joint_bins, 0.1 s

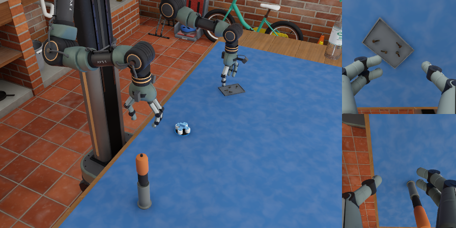R joints 4 29 104 31 -106 -4, 434 -367 230, 1 2 -100, 98 20 1, 61, tips 0 -40 145, 12 39 147, -12 39 146. L joints 11 2 74 1 -84 90, 480 256 80, 1 2 -100, 0 -100 -2, 68, tips 0 49 146, 12 -36 138, -12 -35 137. Torso joints 889. Base. Camera 958 -1062 924, -41 68 -61, 85 53 1

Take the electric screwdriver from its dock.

136 134 122 134 125 155 125 128 128 128 128 128 128 128 128 128 129 128 122 129 131 152 103 128 126 125 128 131 128 128 131 128 128 128 128 128
